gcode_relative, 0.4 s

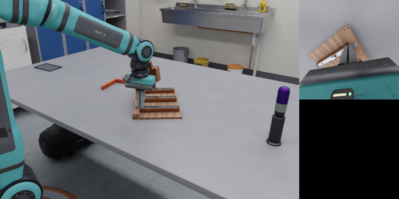R 570 38 44, 0 0 -100, -61 79 0, 3. Base. Camera 40 -858 526, 49 77 -41, 84 -54 -1

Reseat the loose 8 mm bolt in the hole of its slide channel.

G91 G1 X-2.3 Y1.5 Z6.2 A-0.3 B-0.3 C-2.5 S5.2
